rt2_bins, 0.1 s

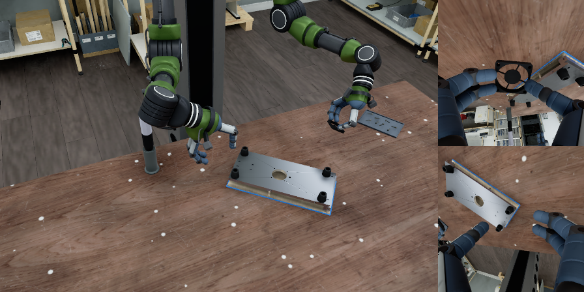R 515 -327 964, 8 35 -93, -34 -87 -36, 65, tips 0 -42 142, 12 41 143, -12 39 142. L 549 130 863, -11 -45 -89, 87 -48 13, 37, tips 0 27 128, 12 -27 130, -12 -27 130. Base. Camera 1125 -775 1683, -59 44 -68, 58 81 2

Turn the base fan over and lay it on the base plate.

0 129 144 134 139 124 132 160 128 129 129 128 128 129 128 128 130 128 121 140 105 135 131 210 128 128 128 128 128 128 128 128 128 128 128 128
